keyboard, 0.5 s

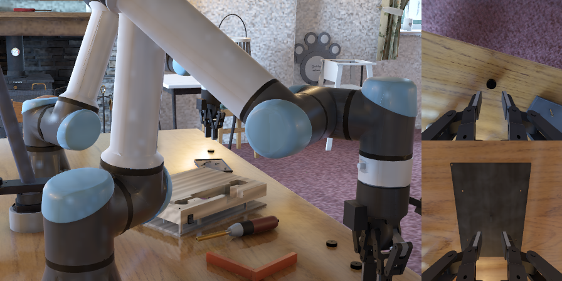R 257 405 876, 0 100 0, 28 0 -96, 34. L 9 453 2127, -1 100 -1, 56 0 -83, 35. Camera 525, 0 22 98, 100 -2 0

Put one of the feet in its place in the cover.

R> f50 w1 x18
